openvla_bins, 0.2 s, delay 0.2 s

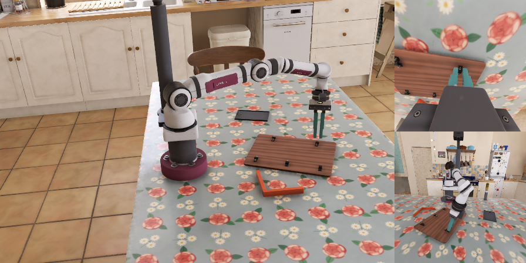R 468 13 1610, -2 99 17, 96 7 -28, 10. Camera 819, -7 -89 -46

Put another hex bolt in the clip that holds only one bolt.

127 124 131 128 133 130 32
